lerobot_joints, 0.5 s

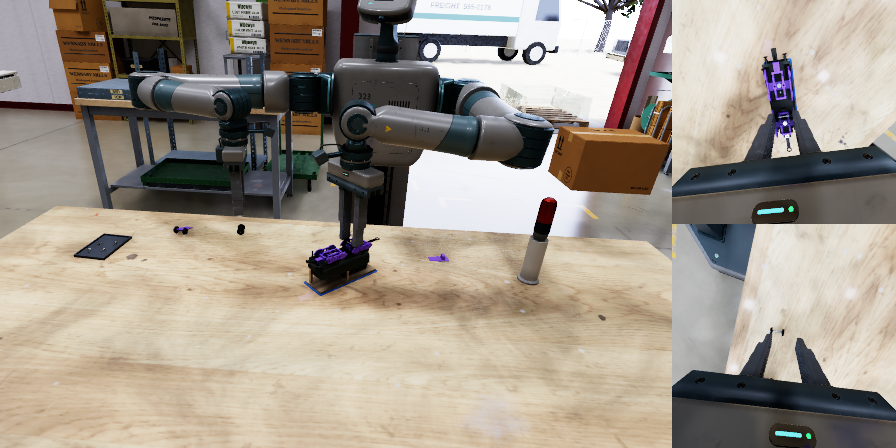R joints 93 77 -90 140 -88 91 -38, 386 -368 85, 0 0 -100, 98 19 0, 44. L joints 88 8 -84 97 89 -96 42, 540 -72 95, 1 0 -100, -73 -68 0, 32. Torso joints 576. Base. Camera 1369 -67 527, -90 -4 -44, -7 100 4
{"right_j1.pos": 93.0, "right_j2.pos": 77.1, "right_j3.pos": -90.3, "right_j4.pos": 139.6, "right_j5.pos": -87.7, "right_j6.pos": 91.0, "right_j7.pos": -38.1, "right_grip.pos": 34, "left_j1.pos": 88.3, "left_j2.pos": 7.6, "left_j3.pos": -84.0, "left_j4.pos": 97.1, "left_j5.pos": 88.6, "left_j6.pos": -96.0, "left_j7.pos": 42.3, "left_grip.pos": 25, "t1.pos": 576.0, "forward.pos": 0.0, "left.pos": 0.0, "turn_left.pos": 0.0}

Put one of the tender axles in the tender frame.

{"right_j1.pos": 93.0, "right_j2.pos": 77.1, "right_j3.pos": -90.3, "right_j4.pos": 139.6, "right_j5.pos": -87.7, "right_j6.pos": 91.0, "right_j7.pos": -38.0, "right_grip.pos": 34, "left_j1.pos": 87.9, "left_j2.pos": 7.8, "left_j3.pos": -84.3, "left_j4.pos": 97.4, "left_j5.pos": 88.2, "left_j6.pos": -95.8, "left_j7.pos": 42.3, "left_grip.pos": 22, "t1.pos": 575.9, "forward.pos": -0.1, "left.pos": -0.1, "turn_left.pos": 0.0}
